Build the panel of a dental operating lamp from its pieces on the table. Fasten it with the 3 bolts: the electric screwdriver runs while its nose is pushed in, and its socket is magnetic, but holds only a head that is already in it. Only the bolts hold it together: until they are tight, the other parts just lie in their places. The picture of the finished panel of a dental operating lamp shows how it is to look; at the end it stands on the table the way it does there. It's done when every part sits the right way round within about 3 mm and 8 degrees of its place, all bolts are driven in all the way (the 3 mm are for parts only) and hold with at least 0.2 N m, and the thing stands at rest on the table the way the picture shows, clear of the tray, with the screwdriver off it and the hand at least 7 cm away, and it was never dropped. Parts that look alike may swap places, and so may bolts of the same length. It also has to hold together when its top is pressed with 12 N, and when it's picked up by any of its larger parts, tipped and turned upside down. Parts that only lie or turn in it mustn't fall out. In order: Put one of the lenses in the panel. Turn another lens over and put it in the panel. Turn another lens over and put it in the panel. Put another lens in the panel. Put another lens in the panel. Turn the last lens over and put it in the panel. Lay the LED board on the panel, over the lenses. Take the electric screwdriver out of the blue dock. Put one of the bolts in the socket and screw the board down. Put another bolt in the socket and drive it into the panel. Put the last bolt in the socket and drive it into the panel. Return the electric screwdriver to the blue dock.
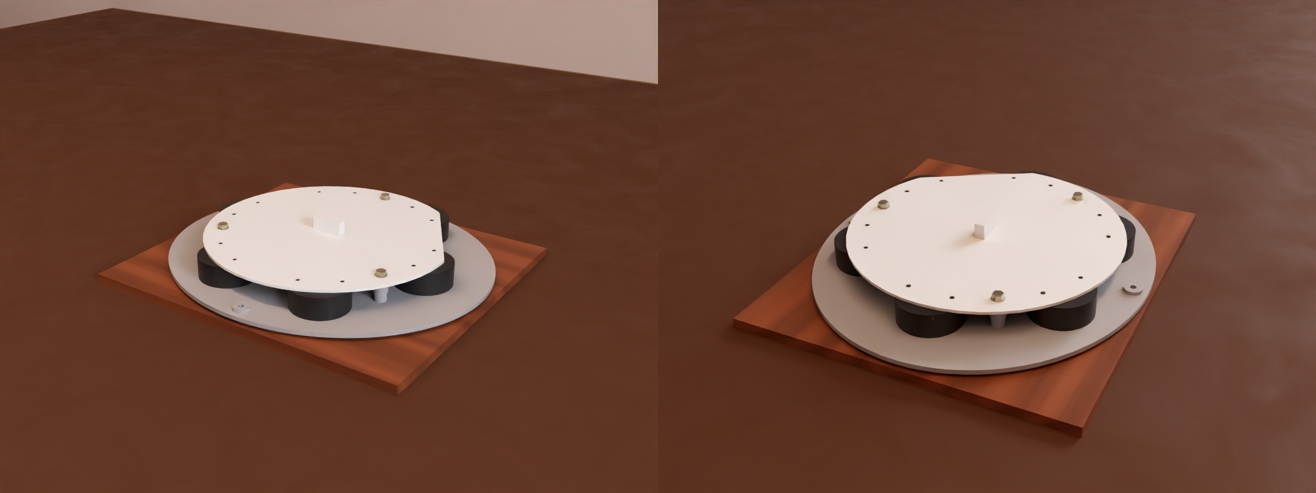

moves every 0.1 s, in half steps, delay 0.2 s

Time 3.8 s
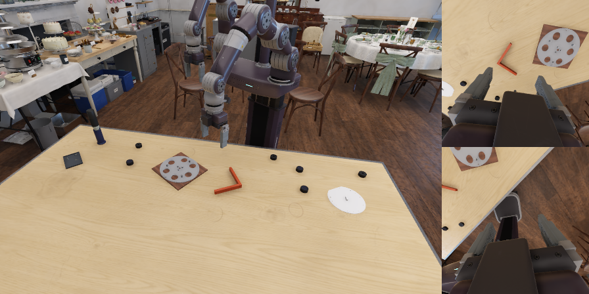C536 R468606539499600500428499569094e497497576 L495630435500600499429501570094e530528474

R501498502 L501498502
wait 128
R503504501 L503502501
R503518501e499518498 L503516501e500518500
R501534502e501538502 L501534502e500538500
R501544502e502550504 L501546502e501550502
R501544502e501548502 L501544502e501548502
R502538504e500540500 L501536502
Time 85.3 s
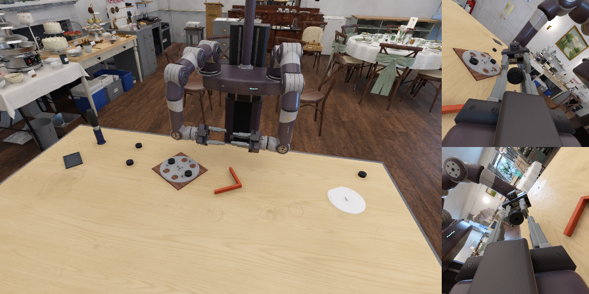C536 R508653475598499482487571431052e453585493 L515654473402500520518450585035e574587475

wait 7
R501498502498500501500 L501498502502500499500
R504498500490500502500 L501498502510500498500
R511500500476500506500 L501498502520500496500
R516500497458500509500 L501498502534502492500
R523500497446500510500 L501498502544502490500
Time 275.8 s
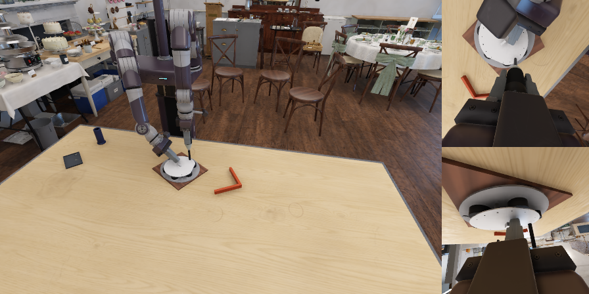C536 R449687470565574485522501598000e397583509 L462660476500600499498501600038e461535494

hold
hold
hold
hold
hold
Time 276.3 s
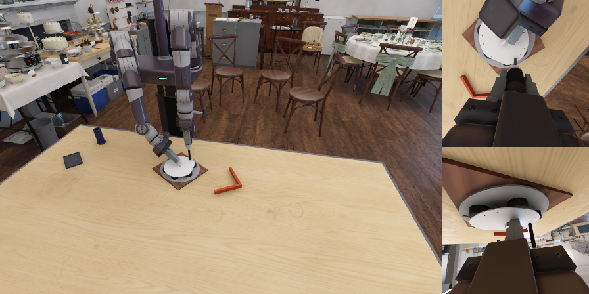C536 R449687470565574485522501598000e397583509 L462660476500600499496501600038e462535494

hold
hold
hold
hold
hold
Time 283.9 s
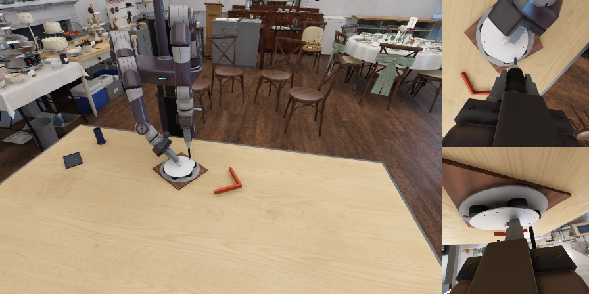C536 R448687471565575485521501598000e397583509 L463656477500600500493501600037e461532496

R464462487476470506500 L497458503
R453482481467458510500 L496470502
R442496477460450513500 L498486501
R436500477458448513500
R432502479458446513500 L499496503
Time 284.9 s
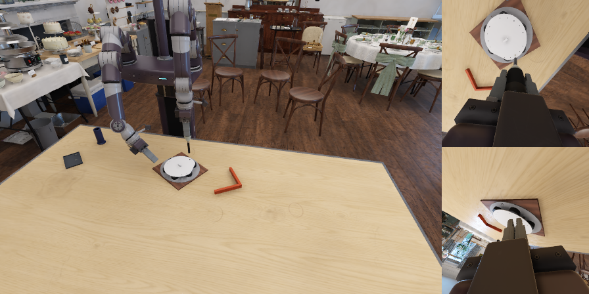C536 R422680461562577488449552569006e380576505 L462648477500600499493501600037e461525500

R422504496463444516500
R420502497463444516500
R418502500463444516500
R414504502465442515500
R413504504467440514500
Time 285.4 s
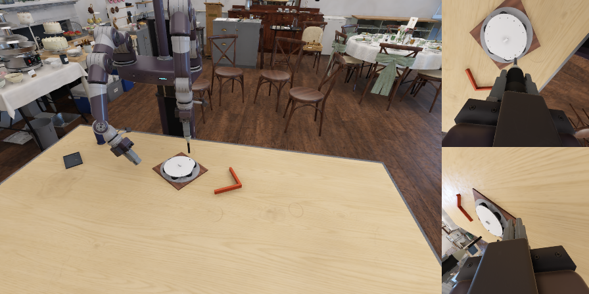C536 R400681459557582492418557507006e366578504 L462648477500600500493500600037e461525500

R413504509467440514500
R410504512469440515500
R409502515469440515500
R408502519471440514500
R406502520471438514500
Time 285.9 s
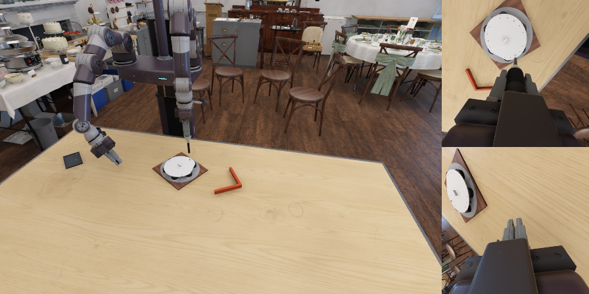C536 R376683461550587497426541446006e354579506 L462648477500600500493501600037e461525500

R406504524474438515500
R403504528476436515500
R403502532479436513500
R402502535481434512500e457498507
R402502539481434512500
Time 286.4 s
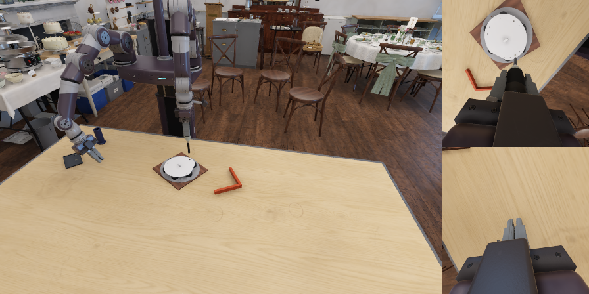C536 R350684467540592502467517407006e342580509 L462648477500600499493501600037e461525500

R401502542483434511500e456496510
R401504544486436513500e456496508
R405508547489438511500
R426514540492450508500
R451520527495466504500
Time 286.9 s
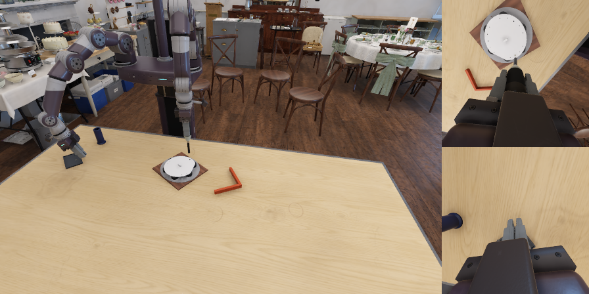C536 R324685477528595509525502403006e330579512 L462648477500600499493501600037e461525501

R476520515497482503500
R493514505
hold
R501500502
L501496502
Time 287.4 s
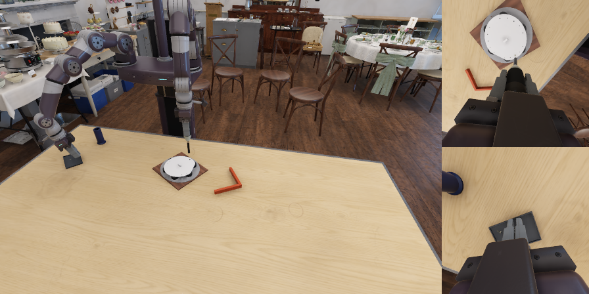C536 R317690481525596512541501409006e327583514 L462648477500600499493501600037e461525501

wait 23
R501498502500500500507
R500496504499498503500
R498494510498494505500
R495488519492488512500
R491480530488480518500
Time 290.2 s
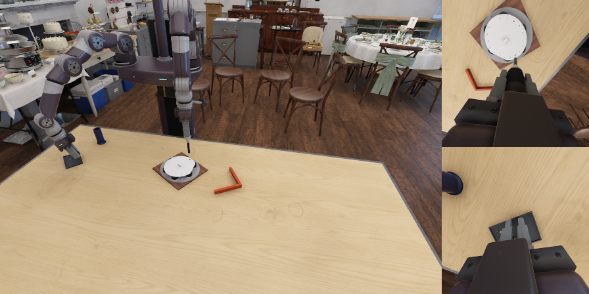C536 R317690481523597511541501409013e327582514 L462648477500600500493501600037e461525501

R487476536486474523500
R488474538485472526500
R491478530488478523500
R495486519493486514500
R498494510498492505500
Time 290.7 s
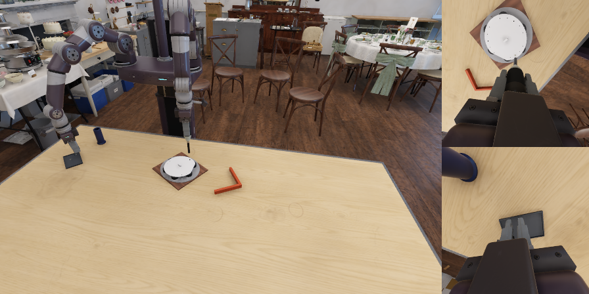C536 R314685489504600502559499419013e330566518 L462648477500600500493500600037e461525501

R499496503499496503500
hold
R502498504
hold
hold
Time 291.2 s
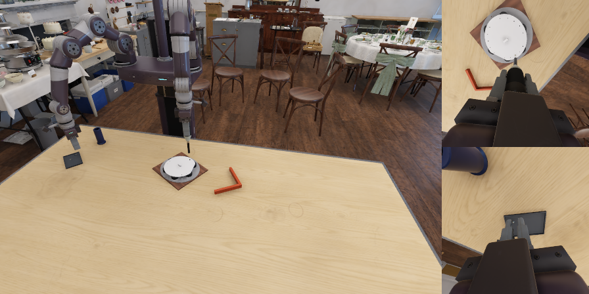C536 R313683490499600500563500422013e331564519 L462648477500600500493501600037e461525501

hold
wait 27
R499500498501504497500
R497500493503512497500
R494502481504524494500
R489506468504534490500
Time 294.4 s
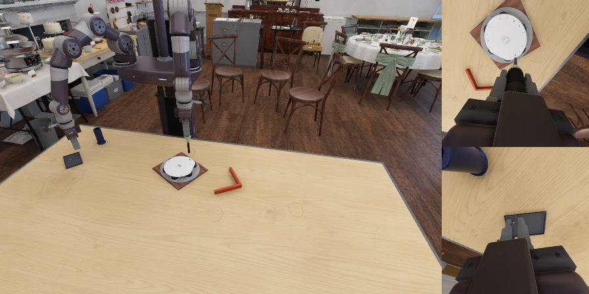C536 R313684490500600500562500422013e331565519 L462648477500600499493501600037e461525501

R488512466505538487500
R489514468506536489500
R493518479503526492500
R496520491500514496500
R499516498
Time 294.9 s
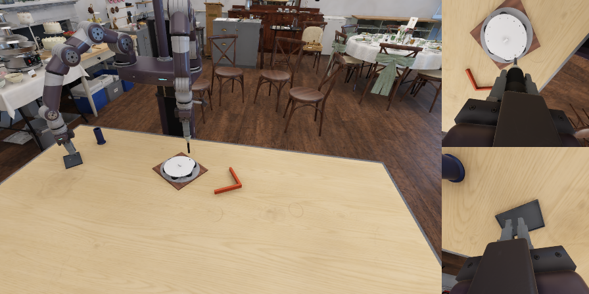C536 R310687482510599505535501406013e327576516 L462648477500600499493501600037e461525501

R500508500
R501504502
R501500502
hold
hold
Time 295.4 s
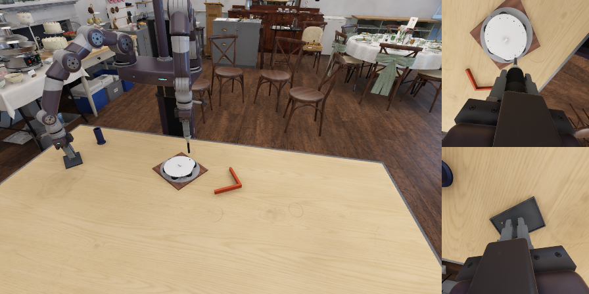C536 R310690481511599504532500405013e327579516 L462648477500600499493501600037e461525501

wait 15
R501500502500502500500
R501506502
R503510501501504502500
R502514499501506502500
R503516501
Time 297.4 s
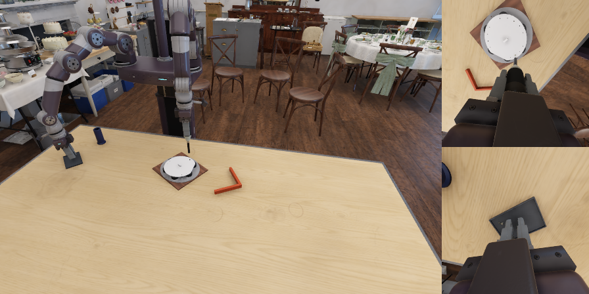C536 R310692481511599504530501405013e327580515 L462648477500600499493501600037e461525501

R501512502
R501506502
R500502500
hold
R501500502
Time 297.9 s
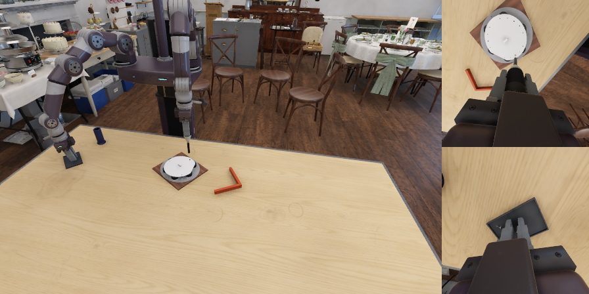C536 R310695481511599504529501404013e327583515 L462648477500600499493501600037e461525501

R502500504500500500495
hold
R501498502500500500497
R501498502
hold
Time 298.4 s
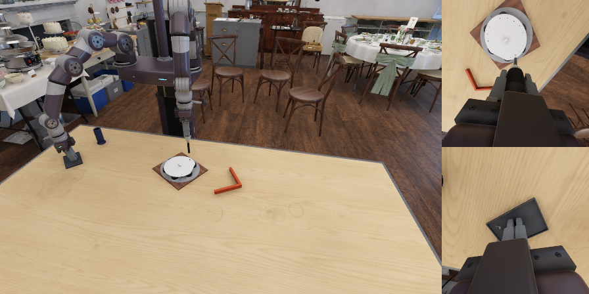C536 R310695481511599504529501404001e327584515 L462648477500600499493501600037e461525501

hold
hold
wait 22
R501494502 L494496502501494502500
R501488502 L487498499504488505500
R504470500499504498500 L471502497513474510500
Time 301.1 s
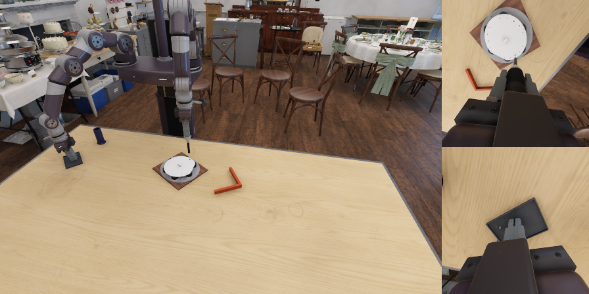C536 R310695481511599504529501404002e327583515 L462648477500600500491500600037e461525501

R509452501499508498500 L452504494519460514500
R528452499504522494500 L438506492523450519500
R550466496506538489500 L432506492525444522500
R568482495509552485500 L431504490525442522500
R578492495510560483500 L431504490526442521500
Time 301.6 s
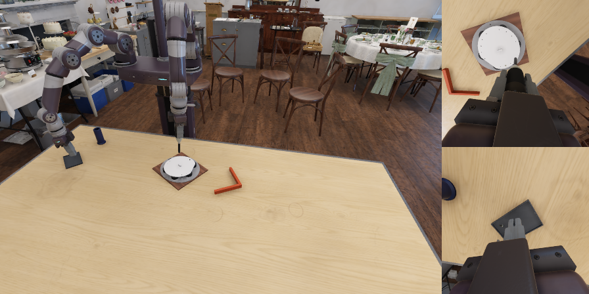C536 R316686480515599503513502401002e329574515 L449650475484598514457480588037e458531496

R580496494512564482500 L431504490527442523500
R579498493514566481500 L430506488527442523500
R578498495516564482500 L434504487525444522500
R577498498518562481500 L438504487523448519500
R576498496521564483500 L453498492517460515500
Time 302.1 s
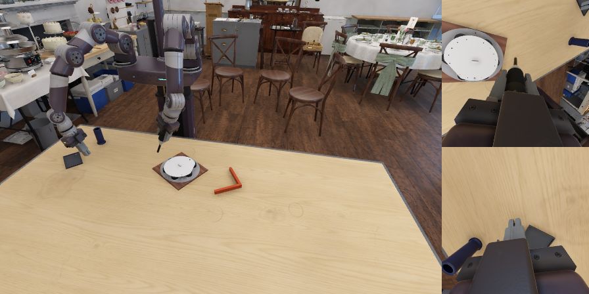C536 R334685478529596502463513408002e334572512 L432653472459589522429454553037e457538491

R575498497523564482500 L472496496511474511500
R572498500523562482500 L488496498505486507500
R570498501525560483500
R566496498525560483500
R565496499527560482500
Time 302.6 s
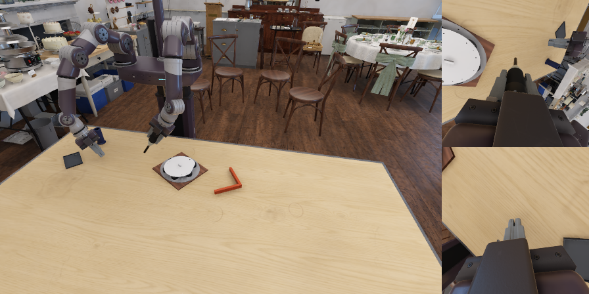C536 R355685478544590499421539452002e341573509 L423653470445582519423442527037e456543489

R563498500530560483500
R561498500530560483500
R559496501530558483500
R556496500532558482500
R555496501534558483500
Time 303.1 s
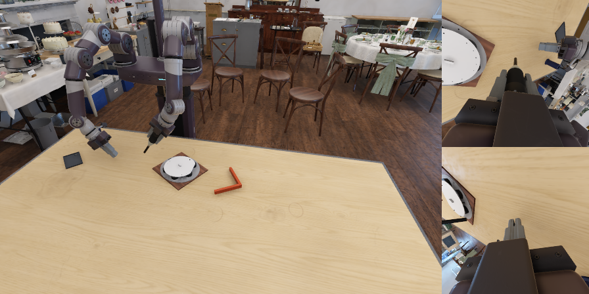C536 R370685477554584496416554504002e346573508 L423653470446582519423442527037e456543489

R552498500534556483500
R548498501534556483500
R549498503536556483500
R547498504536556483500
R545498503536554483500
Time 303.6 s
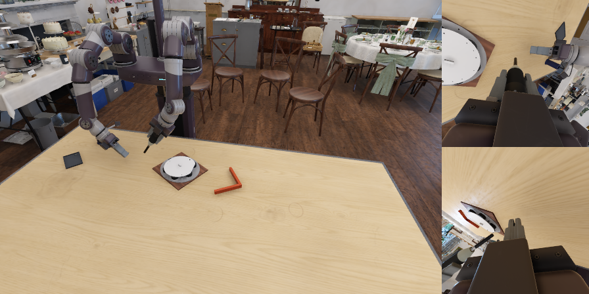C536 R385685477563577490445553565002e353575506 L423653470446582519423442527037e456543489

R540498503536554483500
R539496505538554482500
R537496506539554484500
R535498505539552484500
R530498505537550484500
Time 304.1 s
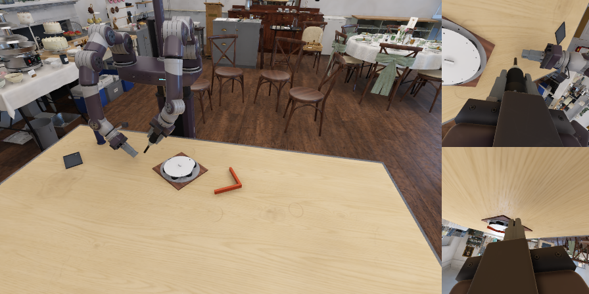C536 R396684478567572483494528596002e359576505 L423653470446582519423442527037e456543489

R526498506532546484500
R519498505523534488500
R512500503517520493500
R505498502507510497500
hold
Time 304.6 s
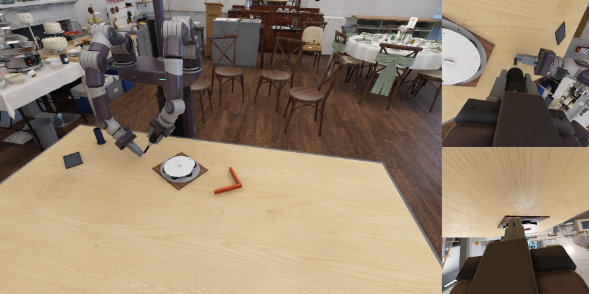C536 R403685478568570478530500595002e363576505 L423653470445582519423442527037e456543489

hold
R499498503500500500500
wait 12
R500498500
R501494497
R503492497
R505490496
